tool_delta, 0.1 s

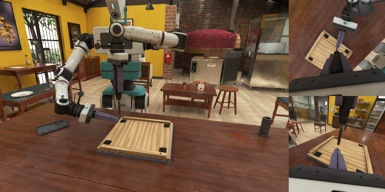R -141 364 723, 93 32 14, 15 0 -99, 2. L -121 202 725, -1 100 0, -55 0 84, 30. Base. Camera 440, 0 31 95, 100 -1 0

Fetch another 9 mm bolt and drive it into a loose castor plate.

R502500504499500500499 L500500499500500500471 B500500500
